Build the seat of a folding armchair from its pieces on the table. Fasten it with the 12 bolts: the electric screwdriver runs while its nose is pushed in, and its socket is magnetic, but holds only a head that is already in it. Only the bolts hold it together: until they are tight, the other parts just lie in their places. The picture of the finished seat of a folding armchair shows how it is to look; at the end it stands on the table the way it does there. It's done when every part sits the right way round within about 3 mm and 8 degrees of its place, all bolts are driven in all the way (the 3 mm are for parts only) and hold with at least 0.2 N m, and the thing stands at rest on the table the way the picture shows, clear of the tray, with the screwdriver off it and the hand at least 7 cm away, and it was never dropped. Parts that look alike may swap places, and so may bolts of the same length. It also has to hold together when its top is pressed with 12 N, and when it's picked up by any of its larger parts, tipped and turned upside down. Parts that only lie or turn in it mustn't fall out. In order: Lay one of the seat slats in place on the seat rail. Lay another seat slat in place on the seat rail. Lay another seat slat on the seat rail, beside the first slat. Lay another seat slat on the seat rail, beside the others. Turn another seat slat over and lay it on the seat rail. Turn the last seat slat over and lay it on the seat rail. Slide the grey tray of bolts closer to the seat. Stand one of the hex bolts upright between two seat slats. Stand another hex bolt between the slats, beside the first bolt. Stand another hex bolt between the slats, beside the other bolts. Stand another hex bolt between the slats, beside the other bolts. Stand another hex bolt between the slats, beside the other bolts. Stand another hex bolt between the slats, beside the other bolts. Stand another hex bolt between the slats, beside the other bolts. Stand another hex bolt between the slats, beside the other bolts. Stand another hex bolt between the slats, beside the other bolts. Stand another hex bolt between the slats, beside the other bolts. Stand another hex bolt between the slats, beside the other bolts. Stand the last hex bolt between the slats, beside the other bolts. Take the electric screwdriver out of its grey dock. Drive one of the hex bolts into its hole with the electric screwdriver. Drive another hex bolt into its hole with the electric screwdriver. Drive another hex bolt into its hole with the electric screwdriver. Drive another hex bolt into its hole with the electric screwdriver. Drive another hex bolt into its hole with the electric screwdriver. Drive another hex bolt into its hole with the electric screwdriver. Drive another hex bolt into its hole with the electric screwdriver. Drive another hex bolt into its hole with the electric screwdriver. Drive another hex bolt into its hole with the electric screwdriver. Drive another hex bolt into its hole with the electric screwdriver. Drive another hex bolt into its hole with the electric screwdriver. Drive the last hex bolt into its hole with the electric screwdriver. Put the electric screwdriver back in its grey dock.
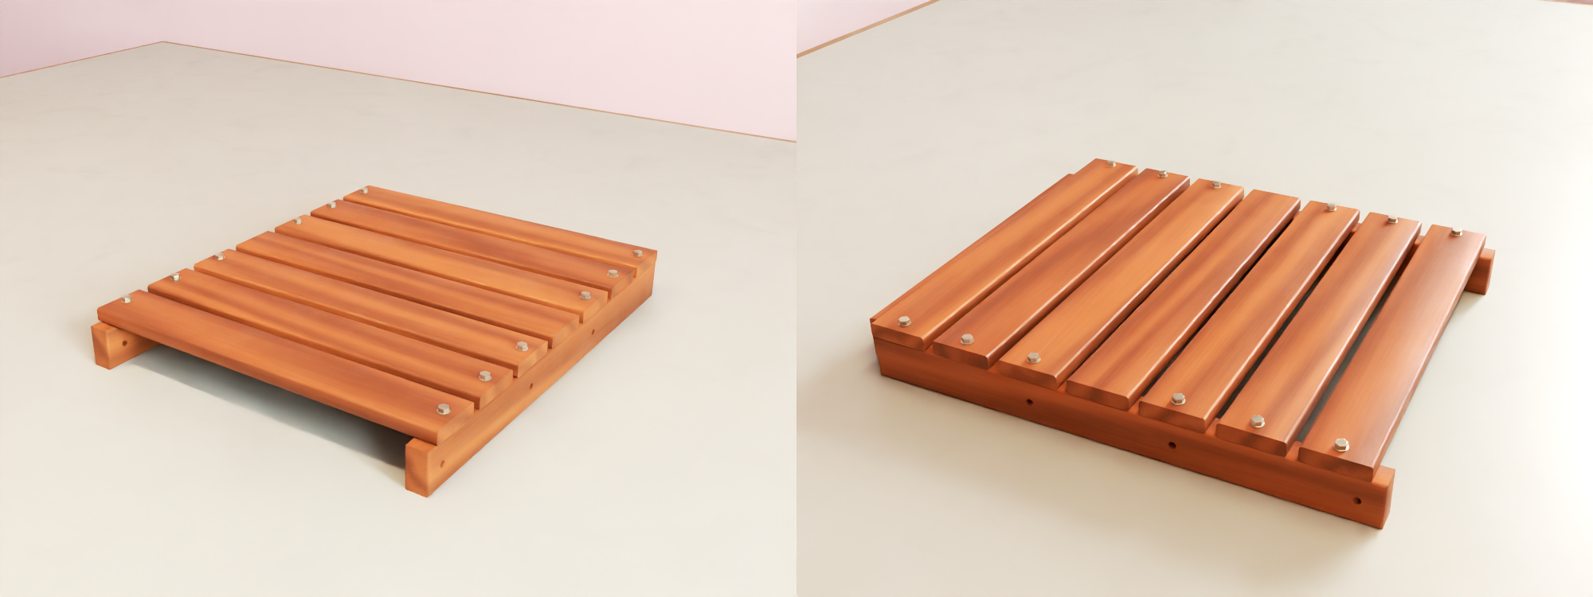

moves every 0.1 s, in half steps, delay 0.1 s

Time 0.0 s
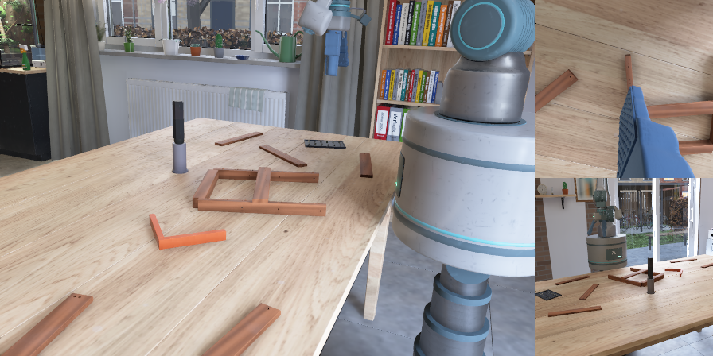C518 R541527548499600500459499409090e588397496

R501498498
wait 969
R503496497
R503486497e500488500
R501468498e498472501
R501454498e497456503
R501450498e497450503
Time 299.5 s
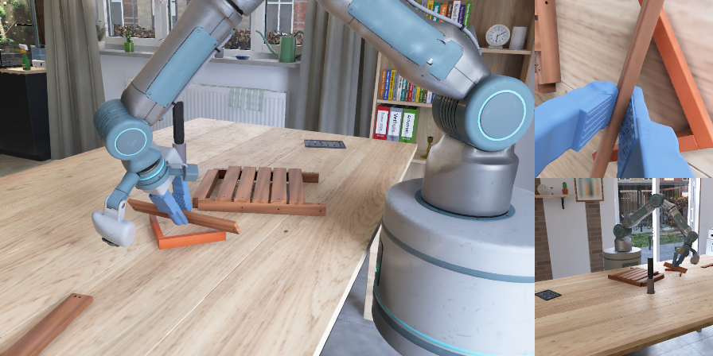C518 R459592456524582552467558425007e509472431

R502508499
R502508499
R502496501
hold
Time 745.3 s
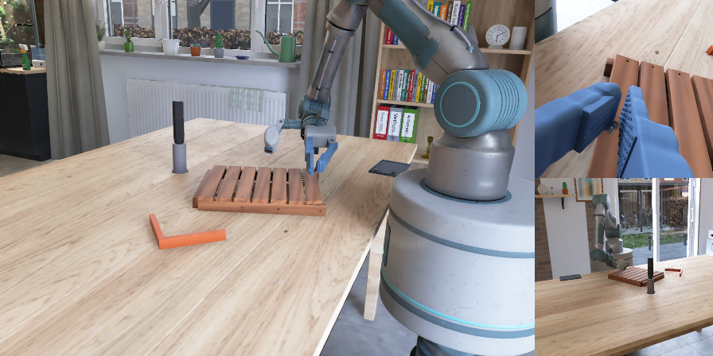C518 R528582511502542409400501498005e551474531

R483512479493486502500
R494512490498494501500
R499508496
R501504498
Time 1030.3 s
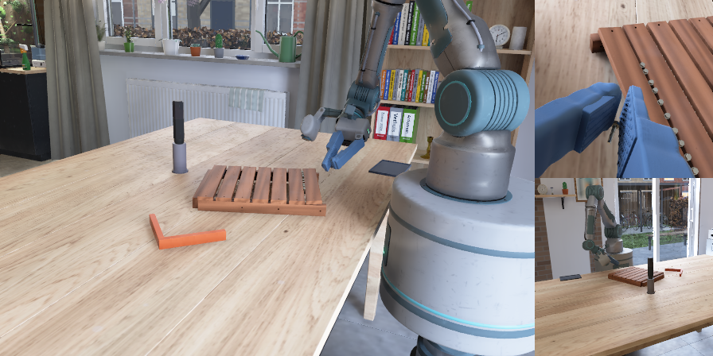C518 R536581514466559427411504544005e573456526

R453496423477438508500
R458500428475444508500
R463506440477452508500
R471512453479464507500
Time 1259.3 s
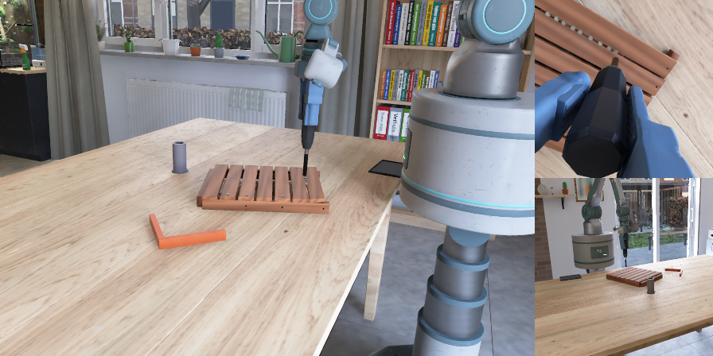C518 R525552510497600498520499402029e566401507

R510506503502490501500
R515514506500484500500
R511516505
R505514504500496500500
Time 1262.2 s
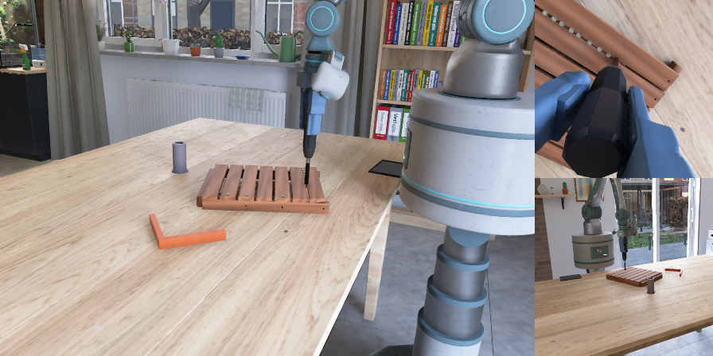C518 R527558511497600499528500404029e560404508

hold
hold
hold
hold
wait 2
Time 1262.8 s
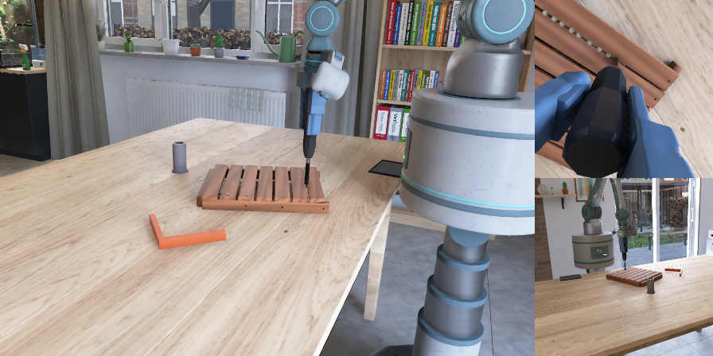C518 R527558511497600499528500404029e560404508

hold
hold
hold
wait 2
R501492502
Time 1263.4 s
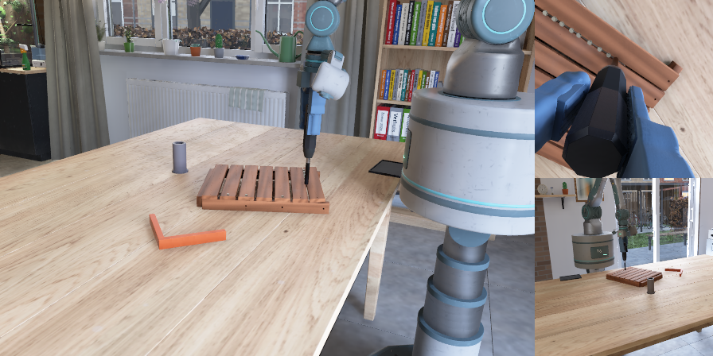C518 R527558511497600499528500404029e560404508

R501488502
R502484501
R502480501
R500478500
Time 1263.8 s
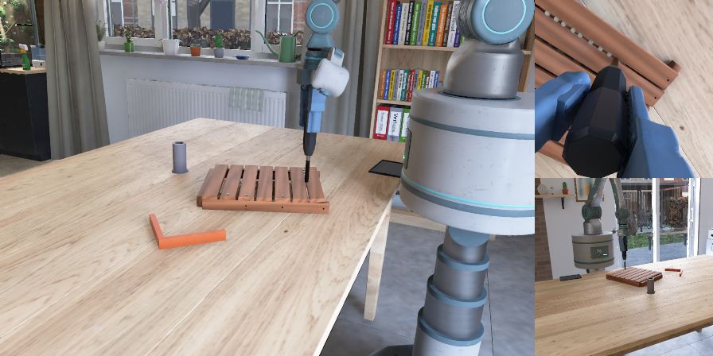C518 R527555511497600499528500404029e563402508

R496476499
R487474494
R467476485
R444484476
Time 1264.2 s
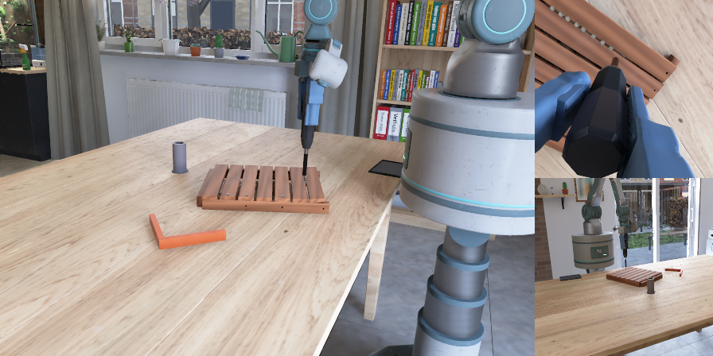C518 R523551510497600499528500404029e565401507

R419490470
R404494463
R403494461
R403494461
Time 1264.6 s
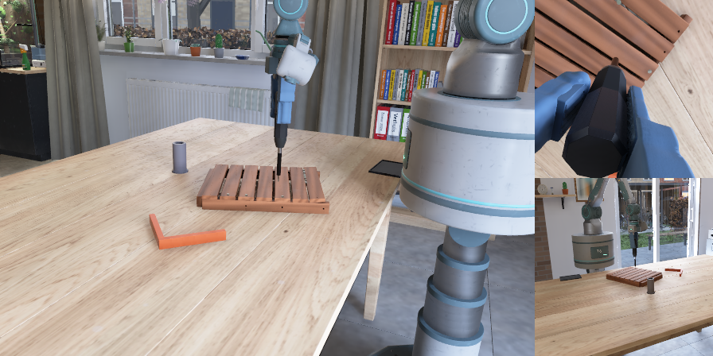C518 R504550502498600499528499404029e557406502

R402494463
R402496465
R406498466
R415498468
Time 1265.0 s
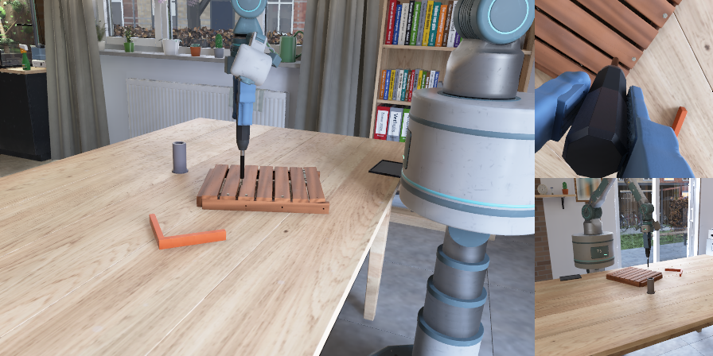C518 R482550494498600498528499404029e547415498

R428500474
R443502480
R464502488
R483500493
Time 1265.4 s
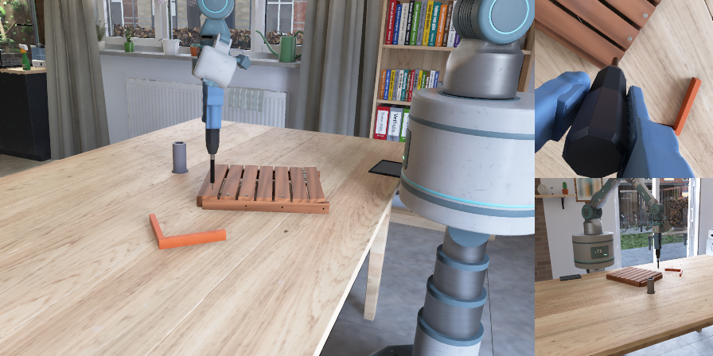C518 R469552489498600498529499404029e541422496

hold
hold
hold
hold
hold
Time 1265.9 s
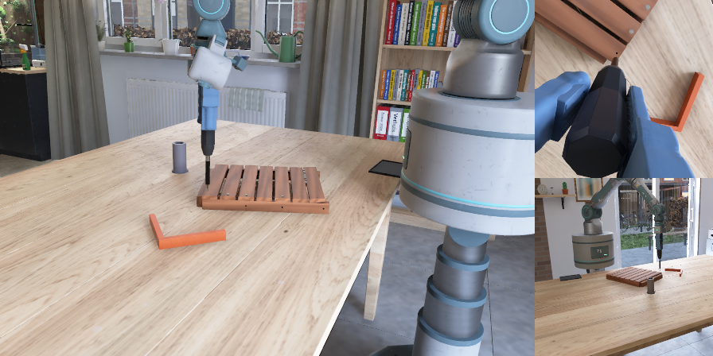C518 R468552488497600498529499404029e540423496

hold
hold
hold
hold
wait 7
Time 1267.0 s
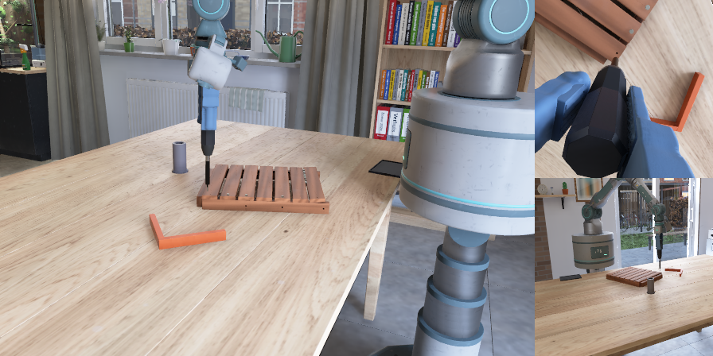C518 R468552488497600498529499404029e540423496

hold
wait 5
R504496501
R508500502
R510504503
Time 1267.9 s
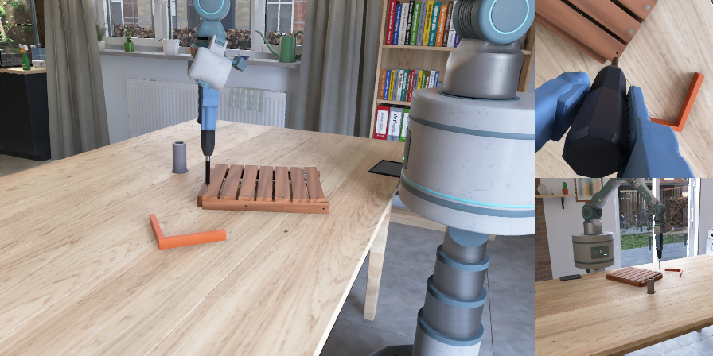C518 R468552489497600498529499404029e540423496

R508504502
R506504502
hold
R503498503
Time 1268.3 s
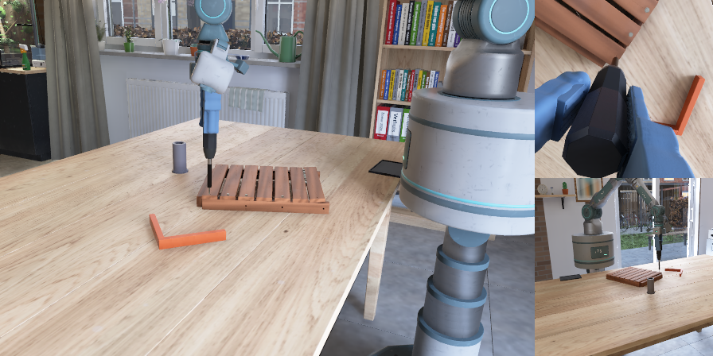C518 R469554489497600498529499404029e540423496

R503498503
hold
hold
R504498501
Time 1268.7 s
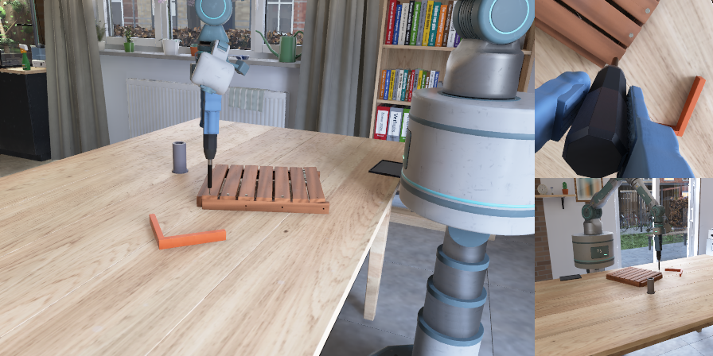C518 R469554489497600498529499404029e540423496

R504500501
R504502501
R502496501
hold
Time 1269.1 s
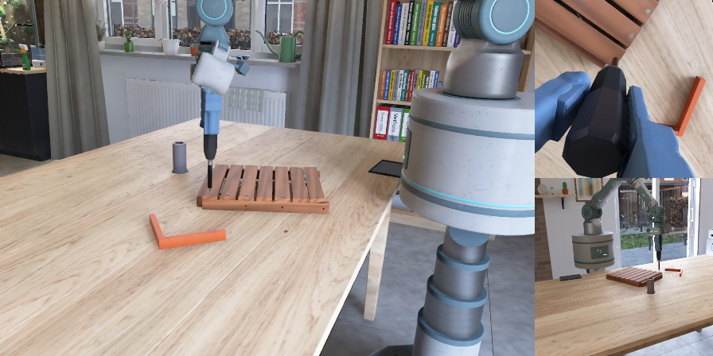C518 R469554489497600498529499404029e540423496

hold
hold
hold
hold
hold
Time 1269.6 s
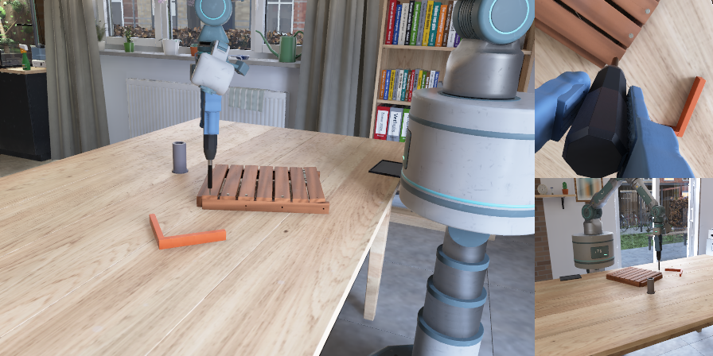C518 R469555489497600498529499404029e540424496

hold
hold
hold
hold
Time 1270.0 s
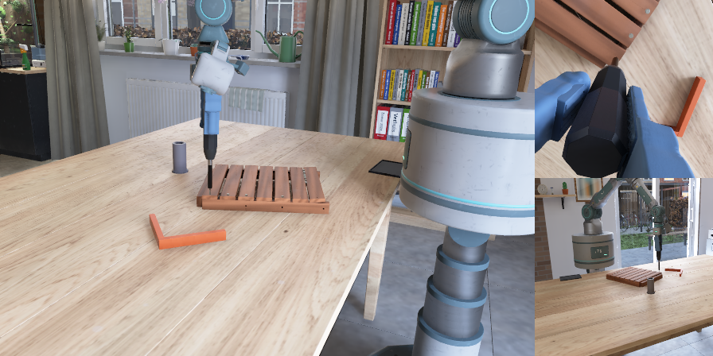C518 R469554489497600498529499404029e540424496

hold
hold
hold
hold
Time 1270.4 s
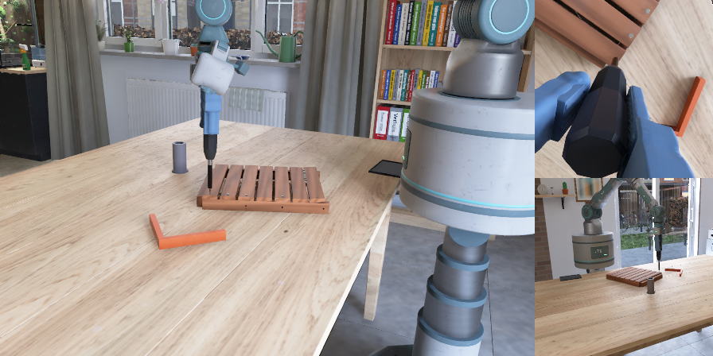C518 R469554489497600498529499404029e540424496

R504494501
hold
hold
R501494502
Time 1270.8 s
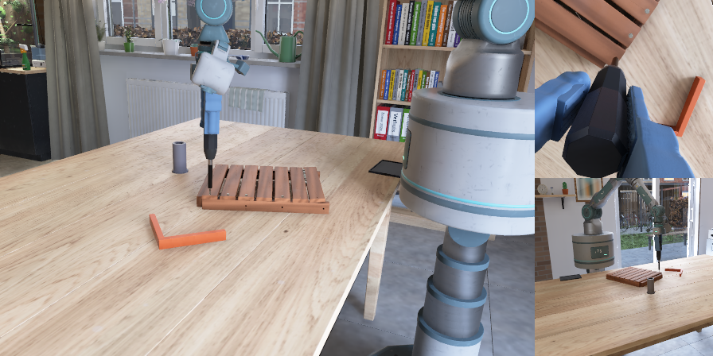C518 R469554489497600498529499404029e540423496

R501496502
hold
R504498501
R504500501
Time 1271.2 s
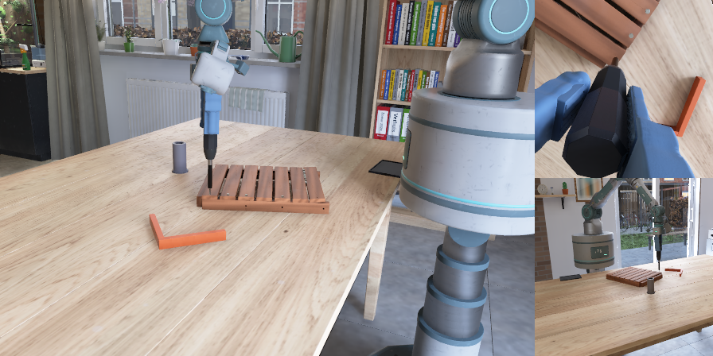C518 R469554489497600498529499404029e540423496

R504502501
R502504501
R502504501
R504504501
